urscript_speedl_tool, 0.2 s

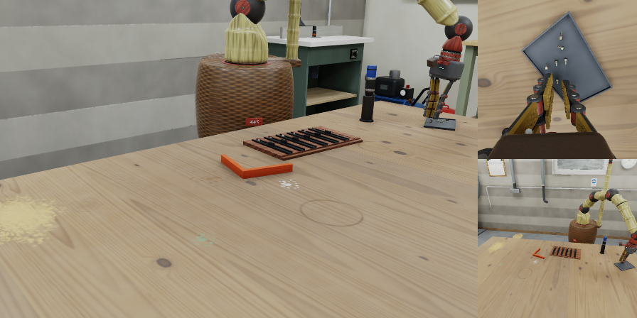R 662 350 1566, -14 99 1, 52 9 -85, 15. Base. Camera 389, 0 32 95, 100 -2 0

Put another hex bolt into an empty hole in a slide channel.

speedl(in_tool([-0.003, 0.002, 0.031, -0.01, 0.04, 0.04]), a=5)
rq_move(234)
set_base([0.000, 0.000, 0.00])
